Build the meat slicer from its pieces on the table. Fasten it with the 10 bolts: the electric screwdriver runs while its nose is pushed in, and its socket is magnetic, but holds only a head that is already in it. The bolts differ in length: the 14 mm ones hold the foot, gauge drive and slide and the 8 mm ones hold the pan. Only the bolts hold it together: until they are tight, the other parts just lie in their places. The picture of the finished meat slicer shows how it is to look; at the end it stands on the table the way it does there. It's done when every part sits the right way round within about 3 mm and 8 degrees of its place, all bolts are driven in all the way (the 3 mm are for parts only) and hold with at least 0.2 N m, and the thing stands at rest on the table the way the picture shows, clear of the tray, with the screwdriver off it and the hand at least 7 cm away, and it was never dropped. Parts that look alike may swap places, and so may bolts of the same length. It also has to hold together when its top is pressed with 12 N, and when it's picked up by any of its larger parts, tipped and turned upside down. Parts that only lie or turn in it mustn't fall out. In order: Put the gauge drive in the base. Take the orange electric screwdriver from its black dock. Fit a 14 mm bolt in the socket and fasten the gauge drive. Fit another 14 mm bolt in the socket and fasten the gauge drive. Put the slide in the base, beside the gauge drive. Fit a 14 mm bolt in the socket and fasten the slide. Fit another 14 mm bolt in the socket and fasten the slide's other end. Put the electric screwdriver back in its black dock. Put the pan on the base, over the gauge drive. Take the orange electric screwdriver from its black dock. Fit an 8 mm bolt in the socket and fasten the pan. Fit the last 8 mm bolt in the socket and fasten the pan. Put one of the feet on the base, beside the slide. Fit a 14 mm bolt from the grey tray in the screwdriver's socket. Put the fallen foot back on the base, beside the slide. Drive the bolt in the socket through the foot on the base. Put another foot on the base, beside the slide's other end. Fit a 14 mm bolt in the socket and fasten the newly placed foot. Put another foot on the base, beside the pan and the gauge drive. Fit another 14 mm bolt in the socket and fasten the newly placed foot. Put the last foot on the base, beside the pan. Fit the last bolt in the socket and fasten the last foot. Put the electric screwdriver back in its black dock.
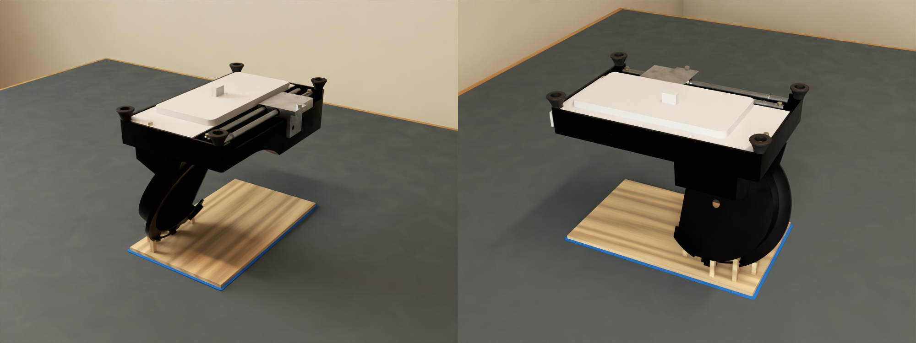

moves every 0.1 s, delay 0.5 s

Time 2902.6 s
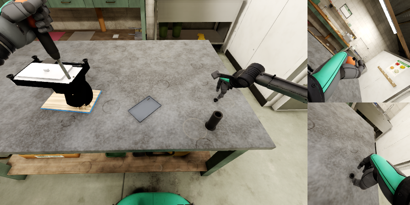C551 R583617360501600500517500598021t515522624i515572625m506544574r491540566l479539559e616551261 L441522343588489546547511412000t536436603i520464569m505465569r490467563l478468559e396586236

hold
Lr500488492
hold
Ll501492492
hold
hold
hold
hold
hold
Ll500493492
hold
hold
Lr501488491
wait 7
Lr500488491l500493491
Rt500498501i500503501m500500502
Rt500490502i501510502m500499514
Rt500478501i505523501m499514536
Rt500474499i505525499m498545546
Rt500476497i506522497m501557534
Ri505511497m502545514
Rm502524501
hold
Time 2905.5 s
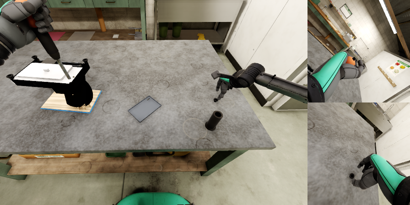C551 R583617360501600500517500598030t515515626i516579627m506542584r491540566l479539559e616551261 L441522343588489546547511412000t536436603i520464569m505465569r491468563l478468559e396586236

hold
Ll500493492
hold
hold
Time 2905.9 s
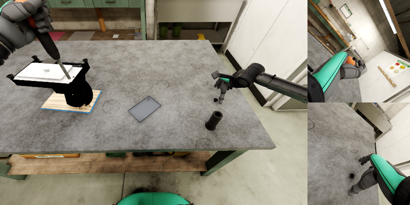C551 R583617360501600500517500598096t515489623i523603625m506600626r491540566l479539559e616551261 L441522343588489546547511412000t536436603i520464569m505465569r491468563l478468559e396586236

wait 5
Rt500506502i500501500m500498500
R500499499500498500500i500498500m500495500
R501499499500496501500t500507501i500497499m500493500
R501500499500493501500t500509500i500492499m500490500
R501500500500490500500t500502500i500501500m500499500 Lr499488491
R501499500500488500500t500512501i500495501m500494500r499500498l500500499e503494498
R501499499500485500500t501519501i500490501m500490500r500500497l501500497
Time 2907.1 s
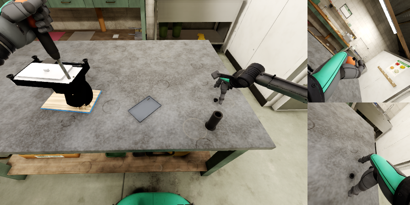C551 R583617360501600500517500598096t515489623i524601626m507606625r491540566l479539559e616551261 L441522343588489546547511412000t536436603i520464569m505465569r491468563l478468559e396586236

R502499499500483500500t501525499i499486500m500486499r500500497
R502500499500482501500t501523498i499488500m500488499r500500497l501501497
R501499500500485501500t501520495i499486498m500486498r500500497l500500498
R501499500500489501500t501522493i500481497m499482497r500500497l500500498 Lr500488491
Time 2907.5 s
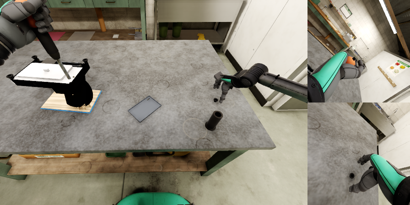C551 R583617360500600500507500600083t515498625i524596625m507597625r491540566l479539559e617550260 L441522343588489546547511412000t536436603i520464569m505465569r491468563l478468559e396586236

R500499500500494500500t501519493i500481496m499482497r500500497l500500498
Rt501511496m500487498r500501497l500501498 Li501491487
Rt498480506i501506502m501504503r500500504l500499504
hold
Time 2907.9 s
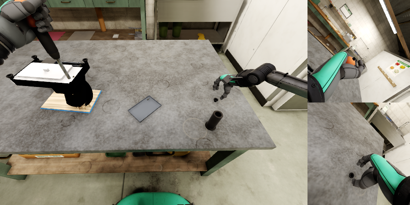C551 R584617359500600500483500599045t516523625i523583626m506584624r490540562l479540556e618548259 L441522343588489546547511412000t536436603i520464569m505465569r490468563l478468559e396586236

Rm500508503
Rr500500502l500500502
Rr500500502l500500502
hold
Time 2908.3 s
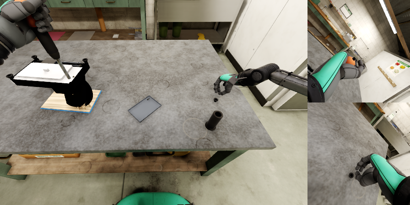C551 R584617360500600499473501596001t517546617i523561622m506563621r490540559l479540554e618548259 L441522343588489546547511412000t536436603i520464569m505465569r490468563l478468559e396586236

hold
Lr501488492
hold
Lr500488493
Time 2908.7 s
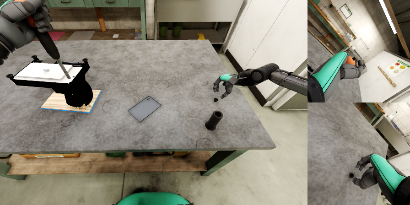C551 R584617360500600499473501596033t515523625i524571625m506571625r491540564l479539558e618548259 L441522343588489546547511412000t536436603i520463569m505465569r491468562l478468559e396586236

Li502491486
hold
hold
hold
hold
hold
Li501491486
hold
hold
Ll501493491
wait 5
R500501499
R500505499
R500510499 Lr500487493
R500516499501500500500 Ll500493492
R500519499
R500518499
R500514499 Lr500488492
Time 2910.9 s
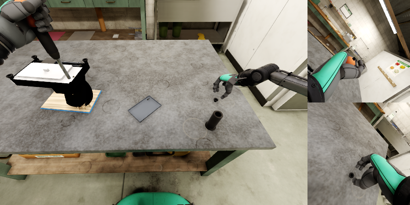C551 R584617359500600499473501596034t515522625i524571625m506571625r491540565l478539560e618549259 L441522343588489546547511412000t536436603i520463569m505465569r491468562l478467559e396586236

R499509499
R500505500
R500502500
hold
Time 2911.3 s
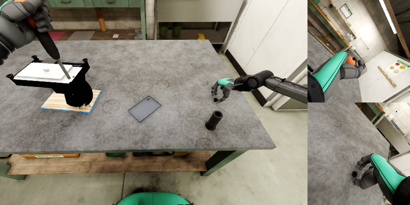C551 R584624359500600500473500596034t515522625i524571625m506571625r491540565l478539560e617551259 L441522343588489546547511412000t536436603i520463569m505465569r491467563l478467559e396586236

hold
Rt500504500i500497500m500497500
Ri500499500m500499500l500500499
Ri500499500m500499500r500501499l500500498
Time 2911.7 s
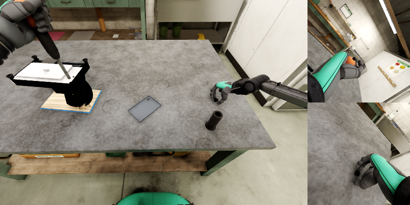C551 R584628359500600500473500596034t515522625i524571625m506571625r491540565l478539560e616553260 L441522343588489546547511412000t536436603i520463569m505465569r491467563l478467559e396586236

Rt500503500i500499500m500499500r500501498 Lr500488491
Ri500498500m500498500l501501498 Ll500493491
hold
Rt500502500i500498500m500498500r499500499
Rt500502500
Rt500502499i500498500m500498500r500500499
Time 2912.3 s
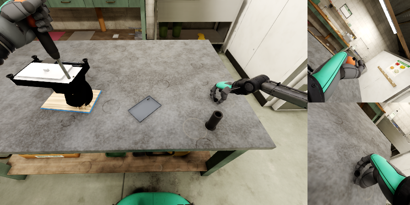C551 R584628359500600500473500596028t515527625i524569625m506570625r491541564l478539558e616553260 L441522343588489546547511412000t536436603i520463569m505465569r491467563l478467559e396586236

Rt500502499
Rm500498500
Rt500501500i500499500
hold
hold
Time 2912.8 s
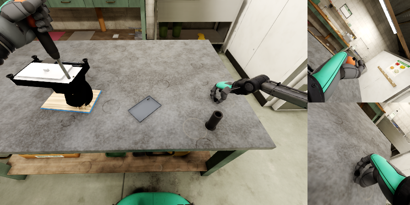C551 R584628359500600500473500596022t515530624i524566625m506567625r490541563l479540557e616553260 L441522343588489546547511412000t536436603i520463569m505465569r491467563l478468559e396586236

Rt500501500i500499500
hold
hold
Rt500502500m500499500
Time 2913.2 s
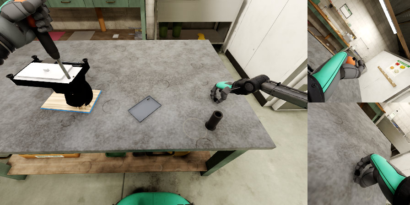C551 R584628359500600500473500596019t515531624i524565625m506565625r490541563l479540557e616553260 L441522343588489546547511412000t536436603i520463569m505465569r491467563l478468559e396586236

hold
Ri500499500
Rm500498500
Rm500498499 Lr499489491
Rt500502499i500498499
Rt500503499
Ri500499500
Lr500488492
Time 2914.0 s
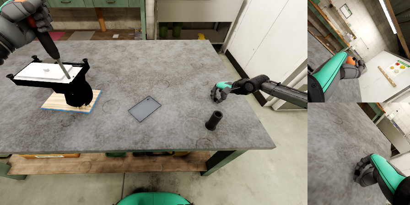C551 R584628359500600500473500596018t515531624i524564625m506565626r490541563l479540557e616553260 L441522343588489546547511412000t536436603i520463569m505465569r491467563l478468559e396586236

hold
Lm499491491
hold
hold
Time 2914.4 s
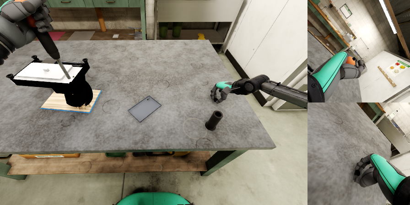C551 R584628359500600500473500596017t515531624i524563625m506564625r490541563l479540557e616553260 L441522343588489546547511412000t536436603i520463569m505465569r490468562l478468559e396586236

R500498499
R500496500
R500489500
R500483500 Lm500491492r500488493
R500481500
R500482500 Li501491485
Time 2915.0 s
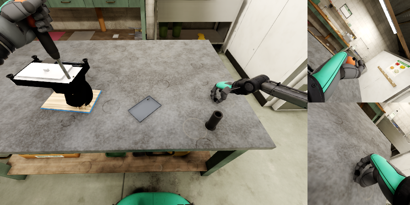C551 R584628359500600500473500596018t515531624i524563625m506564625r490541563l479540557e616553260 L441522343588489546547511412000t536436603i520463569m505465568r490468562l478468559e396586236

R501489500m500499500
R500496500
hold
hold
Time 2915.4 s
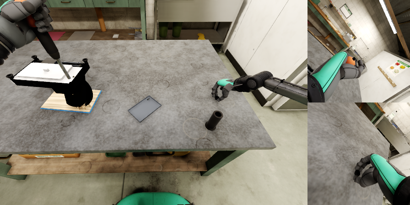C551 R583623359500600500473500596018t515531624i524563625m506564625r490541563l479540557e617551259 L441522343588489546547511412000t536436603i520463569m505465569r491468562l478468559e396586236

Lr501488492
Lm500491492
hold
hold
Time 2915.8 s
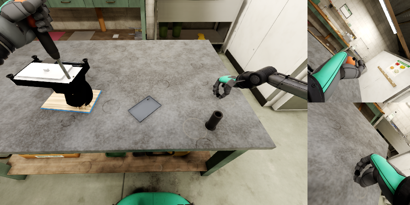C551 R584619359500600500473500596018t515531624i524564625m506565625r490541563l479540557e618550259 L441522343588489546547511412000t536436603i520464569m505465569r490467563l478468559e396586236

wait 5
Li502491486
hold
hold
Lm500491492r500488491
Li501491486
hold
B501503500
B502511500
B504523500
B507535500
B509545501
Ll500492492 B511553501
B512558500
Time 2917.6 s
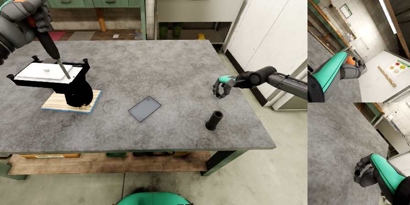C551 R583620359499600500473500596018t515531624i524564625m506565625r490541563l479540557e616550259 L441522343588489546547512412000t536436603i520464569m506465569r491468563l478468559e395586237

B513562500
B512563501
B512561501
B511557501
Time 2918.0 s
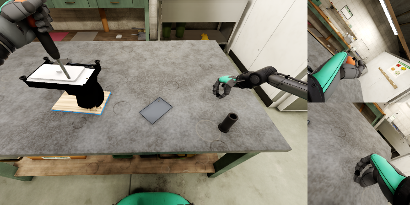C551 R583619359500600500473500596018t515531624i524564625m506565625r490541563l479540557e621550258 L441522343588489546547511413000t536436603i520464569m506465569r491468563l478468559e399586236

B510550500
B509541500
Lr499488492 B507530500
B504518500
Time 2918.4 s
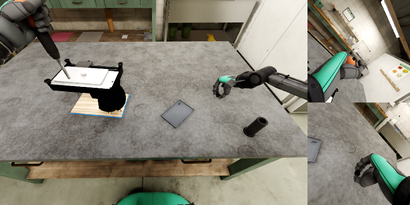C551 R584619359500600500473500596018t515531624i524564625m506565625r490541563l479540557e621550258 L441522343588489546547511412000t536436603i520463569m506465569r491468562l478467559e400586236

hold
Lr500488493
hold
Ll500493491
